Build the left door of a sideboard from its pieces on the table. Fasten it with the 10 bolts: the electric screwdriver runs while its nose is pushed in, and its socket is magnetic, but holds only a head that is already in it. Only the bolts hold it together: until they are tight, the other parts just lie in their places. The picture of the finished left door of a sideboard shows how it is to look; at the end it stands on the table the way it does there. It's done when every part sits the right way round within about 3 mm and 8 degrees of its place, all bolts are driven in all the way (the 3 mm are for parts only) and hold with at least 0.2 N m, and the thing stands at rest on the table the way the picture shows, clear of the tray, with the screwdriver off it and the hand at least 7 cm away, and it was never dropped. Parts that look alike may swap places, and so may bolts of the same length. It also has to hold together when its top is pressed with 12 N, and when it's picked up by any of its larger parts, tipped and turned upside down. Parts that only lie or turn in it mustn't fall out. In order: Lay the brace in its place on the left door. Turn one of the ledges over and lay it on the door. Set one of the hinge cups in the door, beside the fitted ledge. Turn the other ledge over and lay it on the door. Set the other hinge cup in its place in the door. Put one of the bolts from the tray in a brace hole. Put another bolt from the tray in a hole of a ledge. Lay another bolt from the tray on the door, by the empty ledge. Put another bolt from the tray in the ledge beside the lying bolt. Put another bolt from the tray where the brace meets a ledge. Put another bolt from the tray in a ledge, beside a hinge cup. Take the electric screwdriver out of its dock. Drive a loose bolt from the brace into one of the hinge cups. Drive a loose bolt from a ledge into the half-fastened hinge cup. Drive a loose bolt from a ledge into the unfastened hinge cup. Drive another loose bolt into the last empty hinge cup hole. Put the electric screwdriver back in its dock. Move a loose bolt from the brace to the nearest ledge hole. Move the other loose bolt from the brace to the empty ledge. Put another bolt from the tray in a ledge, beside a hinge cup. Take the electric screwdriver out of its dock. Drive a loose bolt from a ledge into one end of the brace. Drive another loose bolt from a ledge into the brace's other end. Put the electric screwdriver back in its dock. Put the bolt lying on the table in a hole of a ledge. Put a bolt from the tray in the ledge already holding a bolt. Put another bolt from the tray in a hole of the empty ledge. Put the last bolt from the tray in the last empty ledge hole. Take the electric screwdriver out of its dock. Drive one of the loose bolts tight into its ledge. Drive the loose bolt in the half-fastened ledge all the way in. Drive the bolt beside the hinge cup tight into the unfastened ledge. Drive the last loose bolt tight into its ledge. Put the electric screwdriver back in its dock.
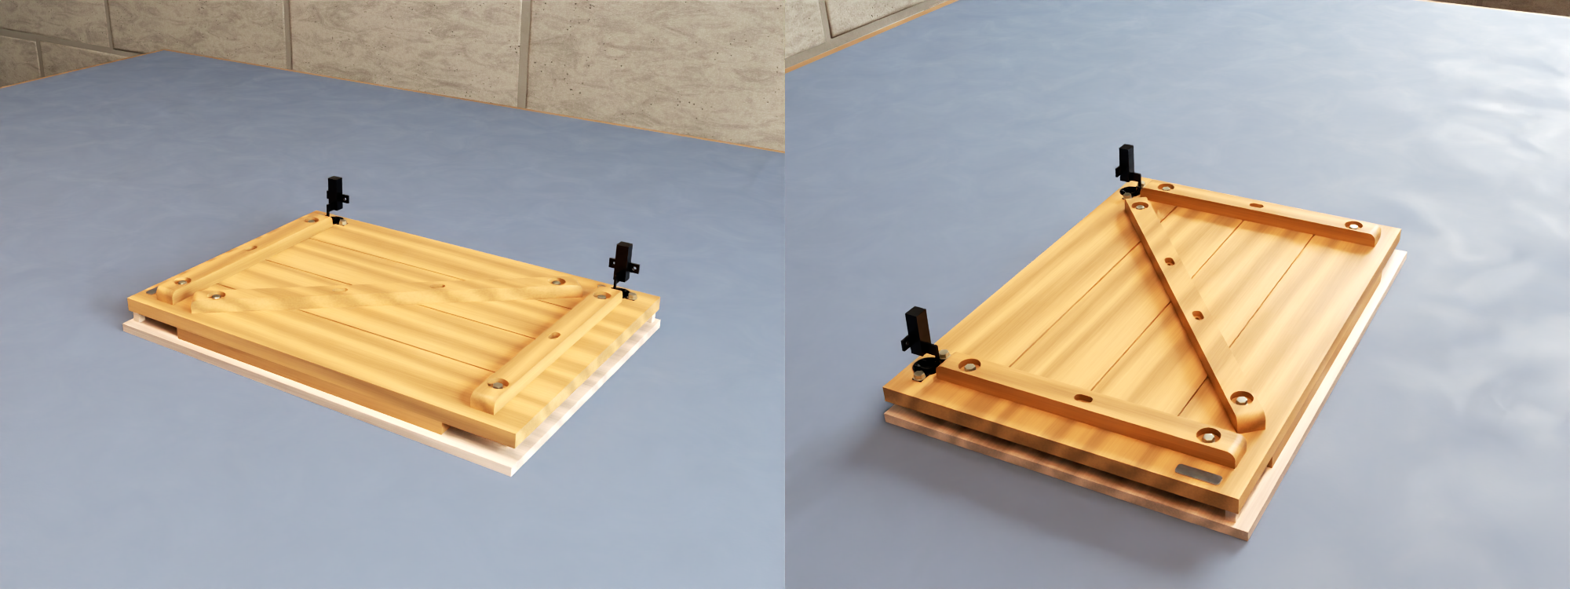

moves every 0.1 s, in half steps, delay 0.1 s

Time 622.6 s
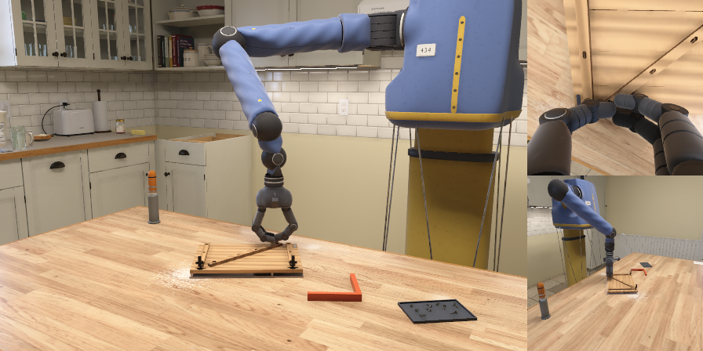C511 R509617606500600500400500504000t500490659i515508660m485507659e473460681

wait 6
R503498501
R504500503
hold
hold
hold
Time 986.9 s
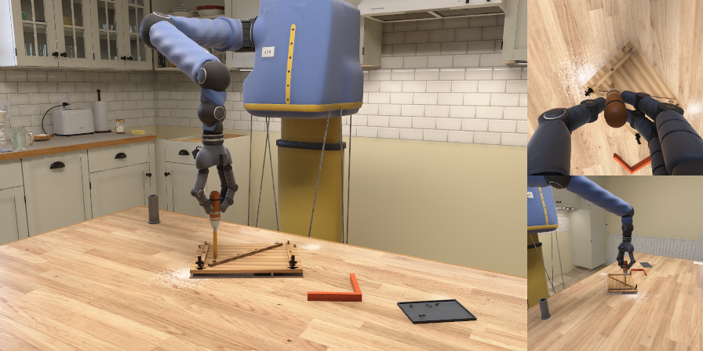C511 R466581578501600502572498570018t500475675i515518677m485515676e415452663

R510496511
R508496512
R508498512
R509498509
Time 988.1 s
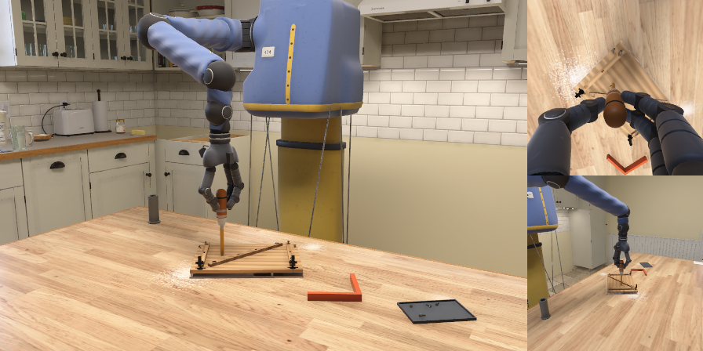C511 R471581585501600502572497570019t500475675i515518677m485514676e412452664

R508496512
R508496512
R508498512i500481492
R510498511
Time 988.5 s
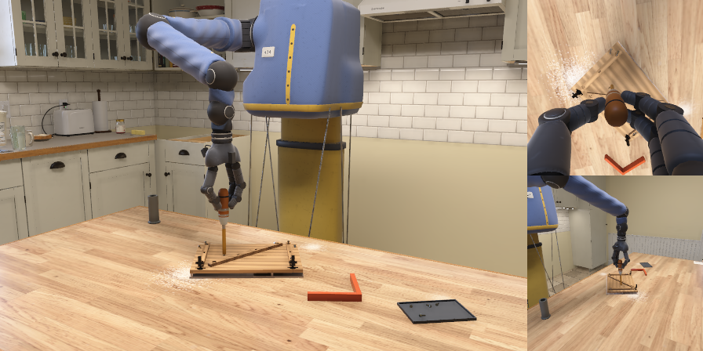C511 R472581587501600502572498570019t500475675i515518677m485515676e411452665

R510496511
R507498510
R506498508
R505498506
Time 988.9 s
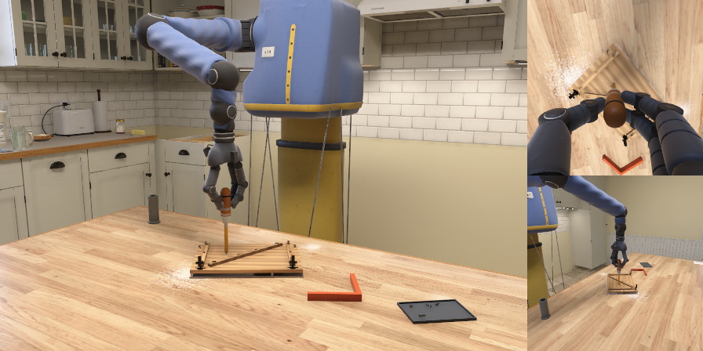C511 R473581589501600502572498570019t500475675i515518677m485514676e410452665

R506500504
hold
R503502501
hold
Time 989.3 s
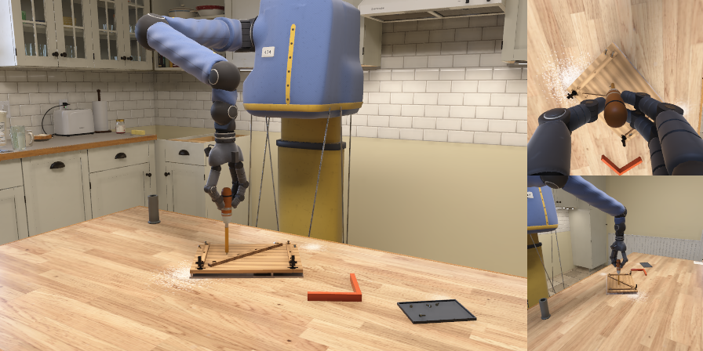C511 R474581589501600502572498570018t500475675i515518677m485514676e410452665

R503496501
hold
hold
hold
hold
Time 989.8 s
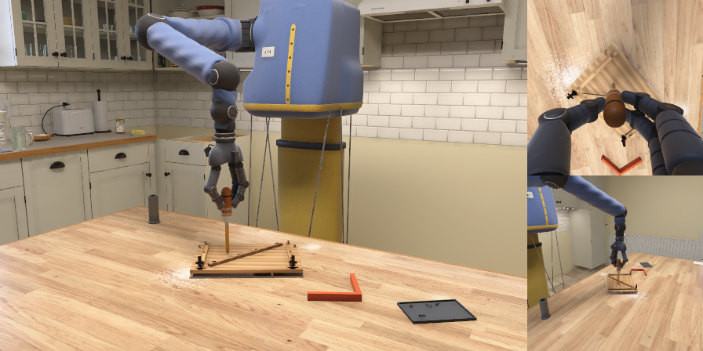C511 R474581589502600502572497570019t500475675i515518677m485514676e410452665

hold
hold
hold
R503490501
R503476501
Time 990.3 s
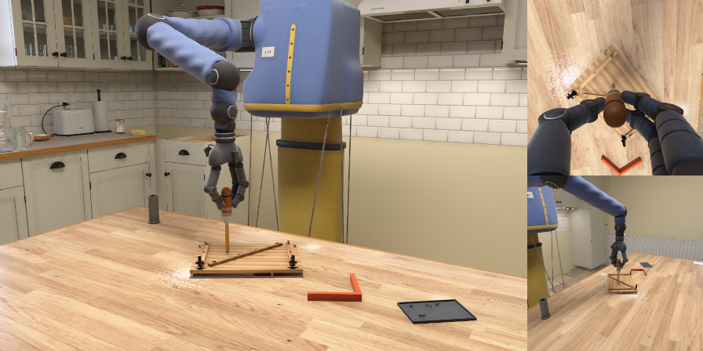C511 R474581589502600502572497570019t500475675i515518677m485514676e410452665

R503466501t500520492
R503464501
R503470501
R503482501
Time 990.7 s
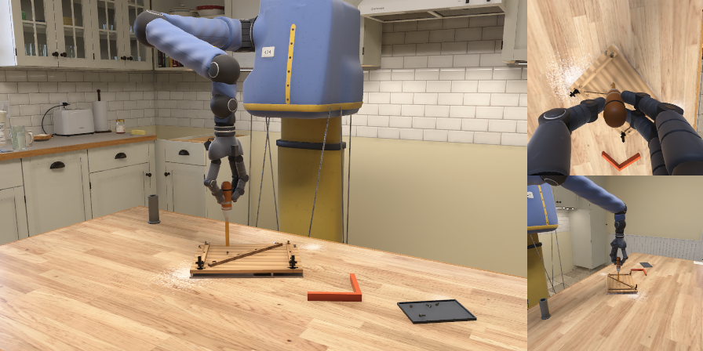C511 R474576589502600502571497570019t500475675i515518677m485514676e409449666

hold
hold
hold
hold
hold
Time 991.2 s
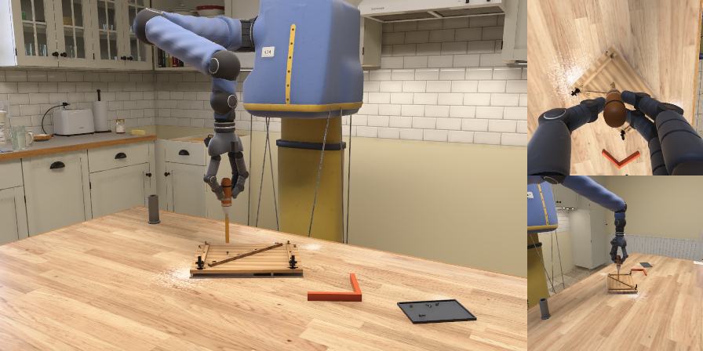C511 R474574589502600502572497570019t500475675i515518677m485514676e409448666

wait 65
Ri500481492
hold
hold
hold
hold
hold
hold
hold
hold
hold
hold
hold
hold
hold
hold
hold
hold
hold
hold
hold
hold
hold
hold
hold
hold
hold
hold
hold
hold
hold
hold
hold
hold
hold
hold
hold
hold
hold
hold
hold
hold
hold
hold
hold
Rm500487495
hold
hold
hold
hold
hold
hold
hold
hold
hold
hold
hold
hold
hold
hold
hold
hold
hold
hold
hold
hold
hold
hold
hold
R497490504
R488482508
R473478513500508500500e478486513
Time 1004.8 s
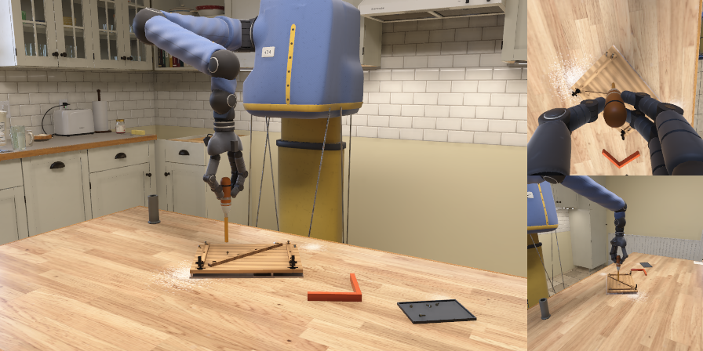C511 R473573590501600502572497570019t500475675i515518677m485514676e408448666

R458480518501522502500e473468518
R444486523501530502500e466470521
R442494528503530501500
R448492521502524499500
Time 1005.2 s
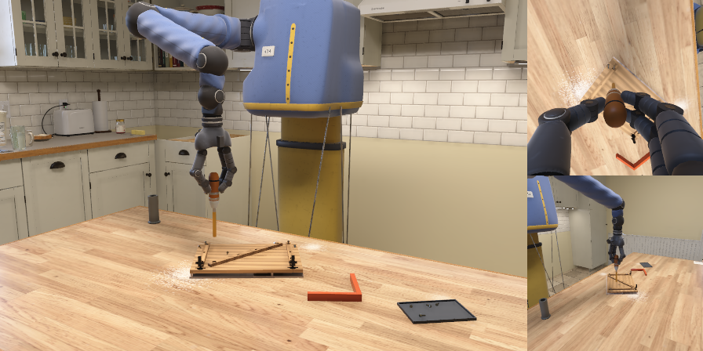C511 R462570594501600502582498557019t500475675i515518677m485514676e402442671

R463500520502516499500
R477498511501510502500
R487506506
R495506504
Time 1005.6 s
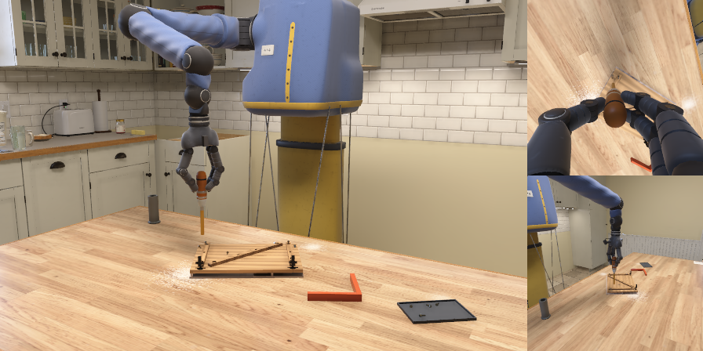C511 R455570598502600503588497547019t500475675i515518677m485514676e394443676

hold
R503496501
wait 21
Ri500480491
hold
